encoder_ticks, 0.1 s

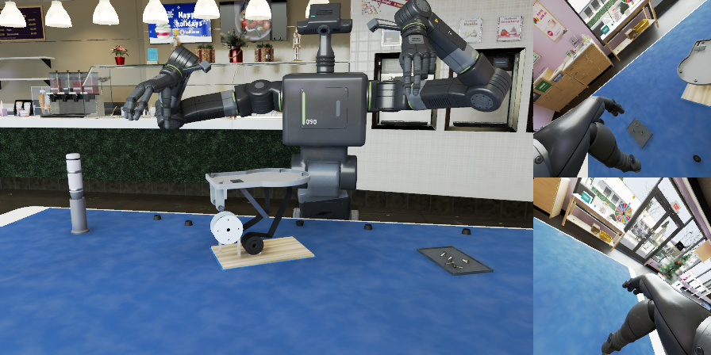R joints 55 72 -22 116 50 -89 47, 491 -433 312, 24 -9 -97, 90 -35 26, 96, tips 15 -12 123, 21 106 124, 4 106 125, -13 107 122, -28 104 102. L joints 96 49 -46 117 75 -113 56, 435 221 386, 0 0 -100, -100 0 0, 88, tips 15 6 124, 23 -95 126, 6 -99 125, -10 -40 66, -21 -39 60. Torso joints 251. Base. Camera 1548 63 381, -97 -17 -20, -18 98 -1
2672,2869,1800,3369,2616,1040,2583,96,15,-12,123,21,106,124,4,106,125,-13,107,122,-28,104,102,3137,2601,1520,3375,2903,763,2685,88,15,6,124,23,-95,126,6,-99,125,-10,-40,66,-21,-39,60,251,0,0,2048

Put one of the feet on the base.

2662,2865,1807,3369,2613,1039,2582,96,15,-12,123,21,106,124,4,106,125,-13,107,122,-28,104,102,3114,2687,1475,3410,2909,848,2668,68,15,-6,124,23,-84,126,6,-87,125,-10,-40,67,-21,-39,60,252,0,0,2048
